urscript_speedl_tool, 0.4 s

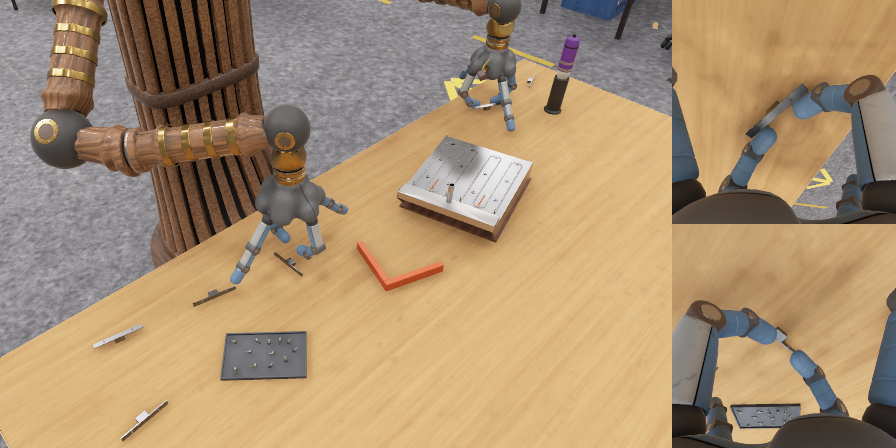R -84 831 836, -1 100 -1, 70 0 -71, 28, tips 0 -24 163, 143 0 160, 0 24 163, -143 0 160. L 427 863 1445, 0 100 1, -96 0 -29, 33, tips 0 26 163, 145 0 158, 0 -26 163, -145 0 159. Base. Camera 1630, 0 68 74, 100 0 0

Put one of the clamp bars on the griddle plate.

speedl(in_tool([0.000, 0.000, 0.000, 0.00, 0.00, 0.00]), a=5) # right
rq_move(217) # right
set_thumb([0.000, 0.000, 0.000]) # right
set_index([0.000, 0.000, 0.000]) # right
set_middle([0.000, 0.000, 0.000]) # right
set_ring([0.000, 0.000, 0.000]) # right
speedl(in_tool([0.023, 0.000, 0.000, 0.00, 0.00, 0.00]), a=5) # left
rq_move(212) # left
set_thumb([0.000, 0.000, 0.000]) # left
set_index([0.000, 0.000, 0.000]) # left
set_middle([0.000, 0.000, 0.000]) # left
set_ring([0.000, 0.000, 0.000]) # left
set_base([0.000, 0.000, 0.000])
